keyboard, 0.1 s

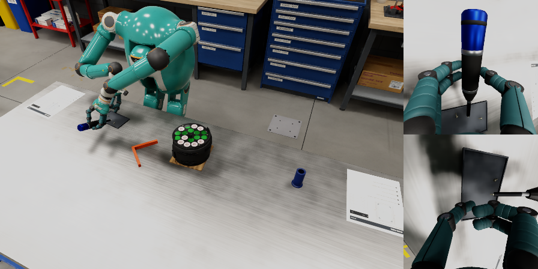R -494 969 1281, -13 95 -30, -38 -33 -87, 0, tips 0 0 146, 12 11 108, -12 11 109. L -562 925 1105, -54 82 -22, -77 -36 53, 28, tips 0 23 145, 12 -22 146, -12 -22 146. Base. Camera 1007, 0 67 74, 100 1 0

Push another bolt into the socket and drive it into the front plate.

L> a1 r2 s2 k2 q2 l4 x14
